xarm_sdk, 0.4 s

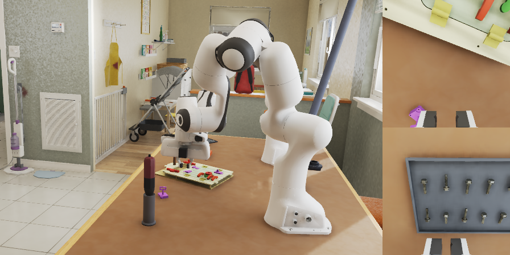R 478 -591 46, 0 0 -100, -68 -74 0, 9. L 457 155 103, -1 0 -100, -100 4 1, 19. Camera 208 1623 590, 15 -96 -22, -99 -16 4
right.set_servo_cartesian([477.9, -590.9, 45.5, -180.0, 0.2, -42.5])
right.set_gripper_position(91)
left.set_servo_cartesian([456.5, 155.0, 102.7, 179.7, -0.1, -92.2])
left.set_gripper_position(206)

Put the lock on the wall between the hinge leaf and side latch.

right.set_gripper_position(98)
left.set_servo_cartesian([474.3, 184.9, 104.9, 179.9, 0.1, -63.1])
